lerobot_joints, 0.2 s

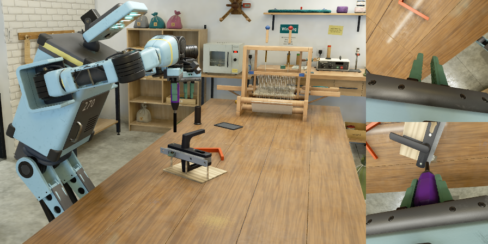R joints 129 11 -83 89 -78 99 74, 466 8 321, 2 0 -100, 10 -99 0, 33. L joints 104 64 -61 114 -88 109 -11, 441 339 267, 1 1 -100, -87 -50 -1, 17. Torso joints 420. Base. Camera 907 -1600 637, -24 94 -24, 97 25 1
{"right_j1.pos": 128.6, "right_j2.pos": 10.6, "right_j3.pos": -83.2, "right_j4.pos": 89.0, "right_j5.pos": -77.8, "right_j6.pos": 99.3, "right_j7.pos": 74.2, "right_grip.pos": 30, "left_j1.pos": 103.9, "left_j2.pos": 64.0, "left_j3.pos": -61.2, "left_j4.pos": 114.3, "left_j5.pos": -87.5, "left_j6.pos": 108.8, "left_j7.pos": -10.6, "left_grip.pos": 16, "t1.pos": 419.9, "forward.pos": 0.0, "left.pos": 0.0, "turn_left.pos": 0.0}

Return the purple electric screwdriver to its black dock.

{"right_j1.pos": 129.4, "right_j2.pos": 10.2, "right_j3.pos": -82.0, "right_j4.pos": 97.0, "right_j5.pos": -75.3, "right_j6.pos": 98.6, "right_j7.pos": 95.9, "right_grip.pos": 0, "left_j1.pos": 105.0, "left_j2.pos": 64.1, "left_j3.pos": -61.9, "left_j4.pos": 114.3, "left_j5.pos": -86.6, "left_j6.pos": 109.0, "left_j7.pos": -10.3, "left_grip.pos": 16, "t1.pos": 418.5, "forward.pos": 0.0, "left.pos": 0.0, "turn_left.pos": 0.0}
